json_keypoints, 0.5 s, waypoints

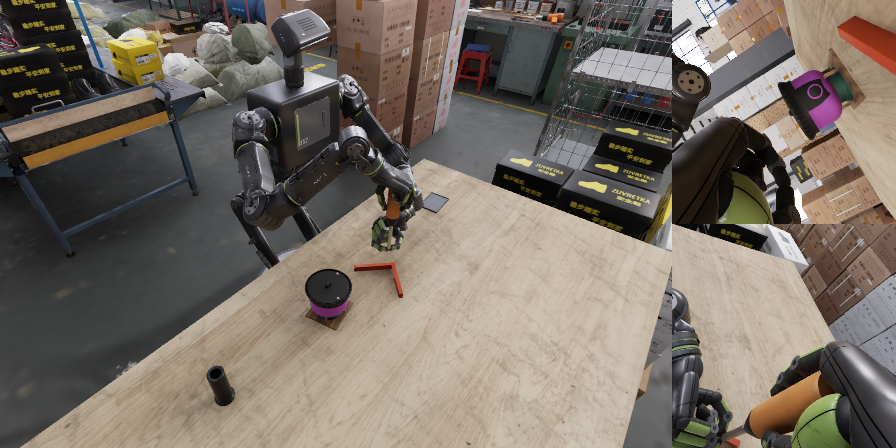R 538 -144 302, 1 4 -100, 71 71 3, 28, tips 15 24 124, 24 67 125, 6 67 125, -10 43 56, -21 41 51. L 539 -148 141, 70 -70 -14, 71 70 -2, 0, tips 18 -38 106, 20 -51 108, 7 -45 64, -10 -42 57, -22 -41 52. Base. Camera 950 -818 884, -52 57 -64, 74 67 -1
{"right": {"points": [537.1, -148.1, 421.9, 521.1, -160.5, 301.2, 555.0, -126.6, 302.8], "thumb": [14.5, 24.1, 124.1], "index": [23.9, 66.9, 125.3], "middle": [6.4, 67.1, 125.1], "ring": [-9.7, 42.9, 55.9], "little": [-21.5, 41.3, 51.1]}, "left": {"points": [455.8, -63.2, 157.7, 546.3, -140.7, 140.4, 532.1, -154.8, 140.7], "thumb": [18.5, -38.2, 106.0], "index": [19.9, -50.8, 107.5], "middle": [6.5, -44.6, 64.1], "ring": [-10.0, -41.9, 57.3], "little": [-21.8, -41.1, 52.0]}, "base": [0.0, 0.0, 0.000]}

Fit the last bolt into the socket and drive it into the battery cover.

{"right": {"points": [535.4, -148.5, 421.9, 525.5, -157.2, 301.5, 544.9, -129.6, 302.6], "thumb": [16.9, 45.0, 118.3], "index": [21.4, 55.0, 121.5], "middle": [6.0, 57.8, 121.9], "ring": [-9.8, 43.1, 55.7], "little": [-21.0, 40.6, 51.6]}, "left": {"points": [455.9, -63.1, 157.8, 546.4, -140.6, 140.4, 532.2, -154.6, 140.8], "thumb": [17.6, -41.0, 104.6], "index": [19.4, -48.5, 106.0], "middle": [6.5, -44.7, 64.1], "ring": [-10.0, -42.1, 57.1], "little": [-21.5, -41.2, 52.0]}, "base": [0.0, -0.3, 0.000]}
